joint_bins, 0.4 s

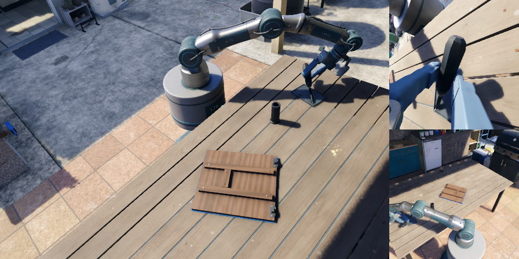R joints -38 67 46 -5 108 70, 504 351 810, -47 -47 -75, 35 68 -65, 29. Torso joints 58. Base. Camera 1053 -800 1770, -57 40 -72, 69 71 -15

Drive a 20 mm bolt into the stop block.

131 104 165 135 87 137 0 128 128 128 128
